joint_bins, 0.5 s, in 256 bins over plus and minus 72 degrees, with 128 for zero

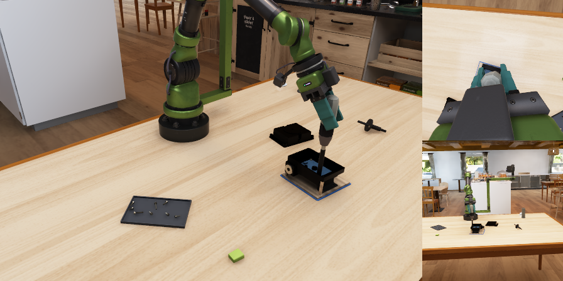R joints 0 15 3 102 5 38 -36, 505 49 204, 50 17 -85, 31 -95 0, 35. Camera 875 -647 553, -66 58 -48, 66 75 0

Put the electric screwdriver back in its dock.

126 124 127 123 121 139 129 1
